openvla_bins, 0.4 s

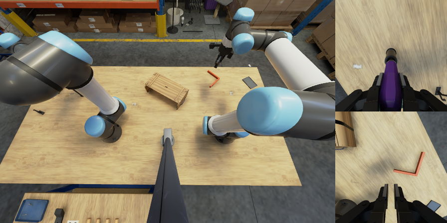R 335 -321 755, -1 38 93, 57 -76 31, 11. L -733 -224 776, 0 37 93, -34 87 -35, 28. Camera 839, 0 -38 -93

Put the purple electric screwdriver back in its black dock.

128 128 128 128 128 128 33 129 129 128 128 128 128 0
